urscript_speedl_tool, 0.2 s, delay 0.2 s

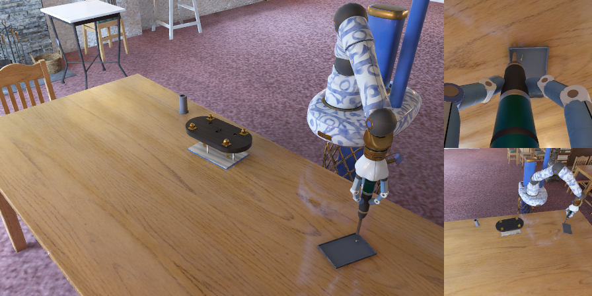R 419 767 921, 2 100 -1, -16 -1 -99, 21, tips 0 -25 145, 16 8 146, -12 6 146. Base. Camera 933, 0 54 84, 100 0 0

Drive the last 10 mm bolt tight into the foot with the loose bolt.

speedl(in_tool([-0.004, 0.021, 0.002, 0.00, 0.00, 0.00]), a=5)
rq_move(244)
set_thumb([0.000, 0.000, 0.000])
set_index([0.000, 0.000, 0.000])
set_middle([0.000, 0.000, 0.000])
set_base([0.000, 0.000, 0.00])
